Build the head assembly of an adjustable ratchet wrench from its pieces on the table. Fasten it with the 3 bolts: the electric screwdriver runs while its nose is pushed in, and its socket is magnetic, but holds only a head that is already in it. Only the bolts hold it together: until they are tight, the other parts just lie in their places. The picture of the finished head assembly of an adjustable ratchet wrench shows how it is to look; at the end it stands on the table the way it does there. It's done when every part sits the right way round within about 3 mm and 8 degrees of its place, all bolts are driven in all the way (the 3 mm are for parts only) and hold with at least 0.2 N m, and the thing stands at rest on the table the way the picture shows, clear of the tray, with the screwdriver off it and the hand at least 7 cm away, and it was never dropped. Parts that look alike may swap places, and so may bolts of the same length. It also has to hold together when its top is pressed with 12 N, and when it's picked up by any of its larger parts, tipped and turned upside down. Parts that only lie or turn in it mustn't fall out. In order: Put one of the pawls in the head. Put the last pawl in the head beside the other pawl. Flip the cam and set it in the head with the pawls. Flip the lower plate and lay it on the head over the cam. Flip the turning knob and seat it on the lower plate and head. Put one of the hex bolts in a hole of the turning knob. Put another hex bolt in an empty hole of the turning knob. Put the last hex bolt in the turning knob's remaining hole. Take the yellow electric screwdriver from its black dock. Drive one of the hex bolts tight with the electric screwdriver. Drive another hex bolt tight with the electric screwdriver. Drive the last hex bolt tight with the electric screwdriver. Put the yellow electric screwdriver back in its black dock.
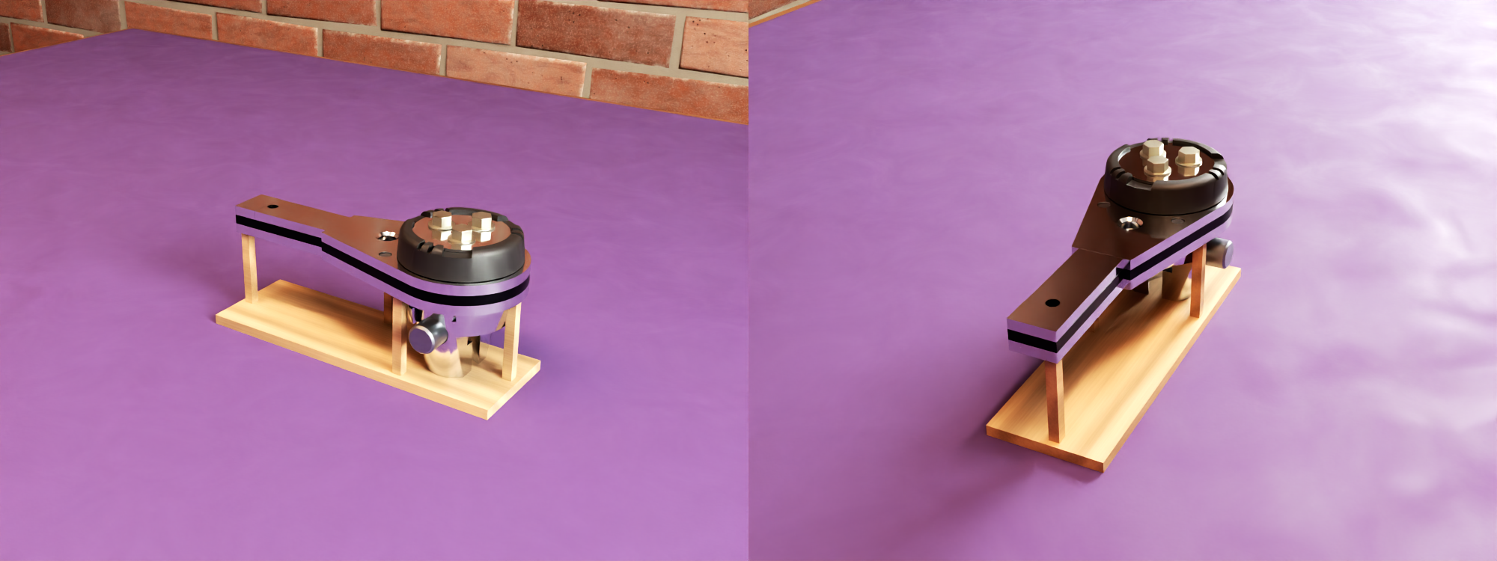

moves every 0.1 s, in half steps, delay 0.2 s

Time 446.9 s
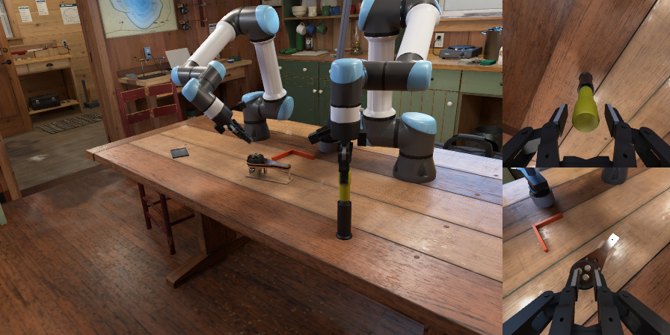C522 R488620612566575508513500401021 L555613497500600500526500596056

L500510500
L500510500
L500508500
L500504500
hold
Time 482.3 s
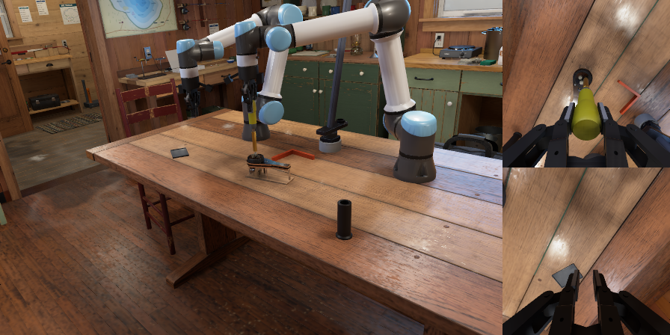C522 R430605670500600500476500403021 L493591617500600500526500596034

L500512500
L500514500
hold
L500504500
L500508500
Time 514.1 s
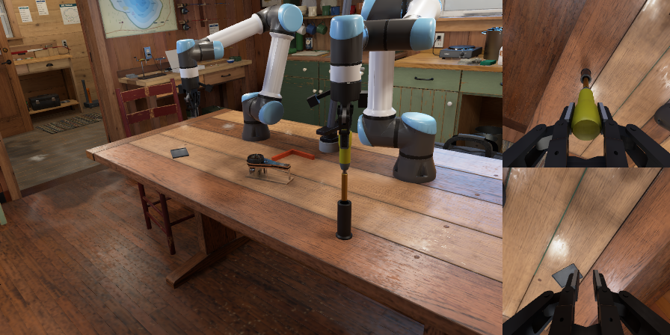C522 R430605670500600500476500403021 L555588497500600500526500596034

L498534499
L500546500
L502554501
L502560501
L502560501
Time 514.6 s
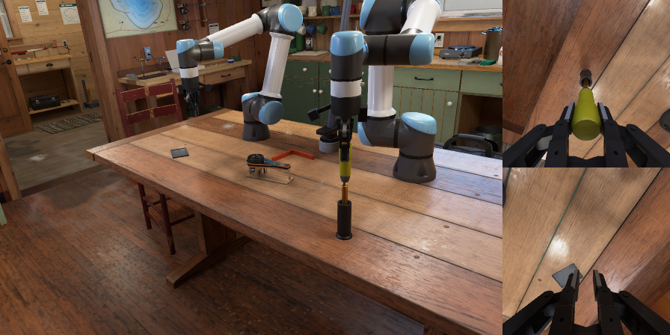C522 R430605670500600500476500403021 L555598496500600501526499596034

L502556501
L503544500
L500528500
L498518499
L498510499
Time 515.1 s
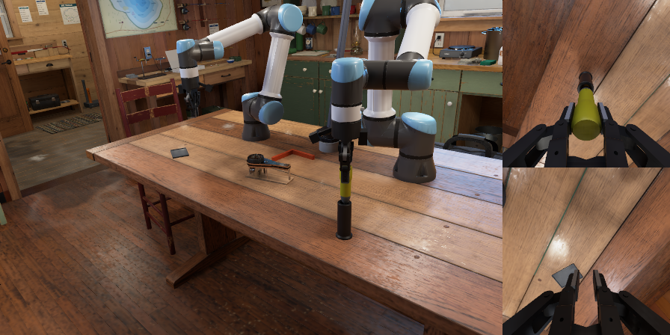C522 R430605670500600500476500403021 L556613496500600501526499596034

L500506500
L500504500500500500500
hold
hold
hold
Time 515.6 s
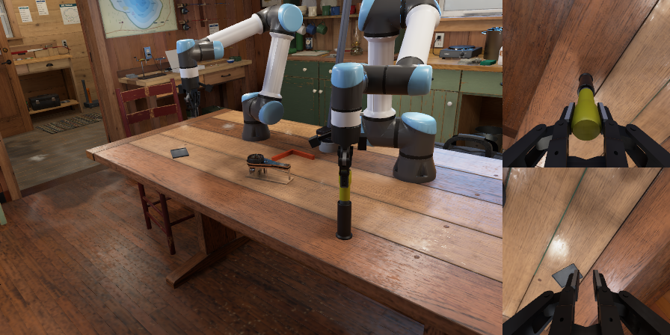C522 R430605670500600500476500403021 L555616496499600501526499596034

hold
L502502501498500499521
hold
L500500500
hold
L500498500
L500494500
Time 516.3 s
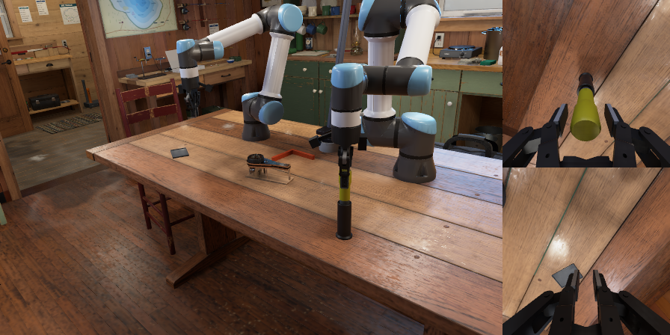C522 R430605670500600500476500403021 L556616496500600500526500596055

L500488500
L500478500
L499468502
L499454502
L502446501
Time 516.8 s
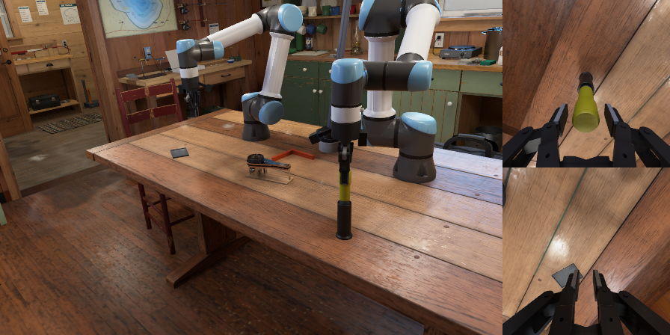C522 R430605670500600500476500403021 L556612496500600500526500596055

L500442500
L498442499
L498450499
L498462499
L498476499
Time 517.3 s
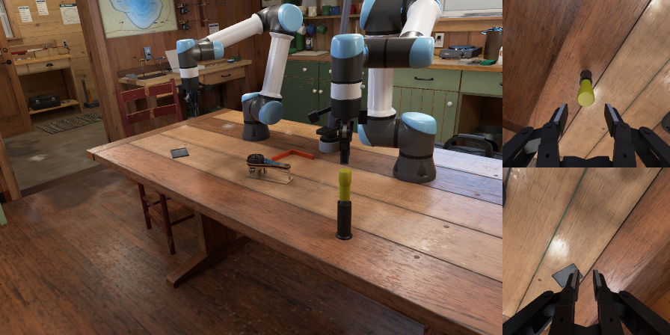C522 R430605670500600500476500403021 L555597497499600500526500596055

L500484500
L500492500
hold
hold
hold
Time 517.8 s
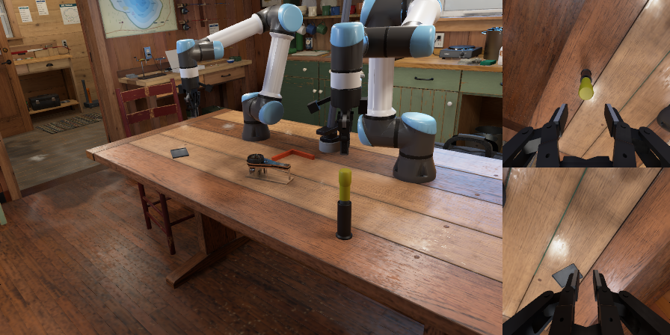C522 R430605670500600500476500403021 L555592496500600500526500596055

hold
hold
hold
hold
hold
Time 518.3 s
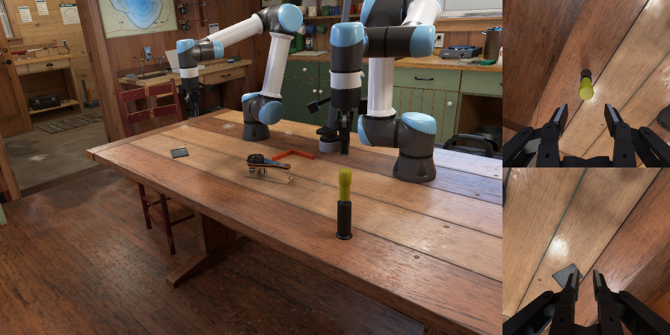C522 R430605670500600500476500403021 L555592496500600500526500596055

hold
hold
hold
hold
hold
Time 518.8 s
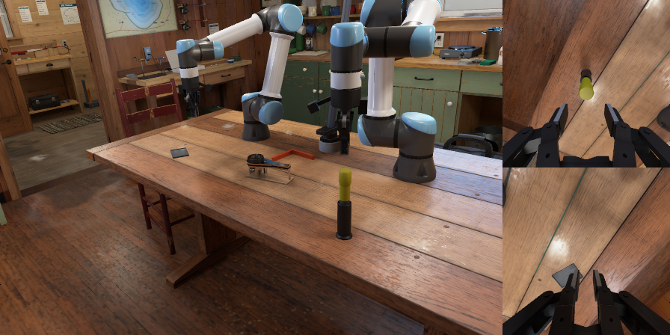C522 R430605670500600500476500403021 L555592496500600500526500596055

done
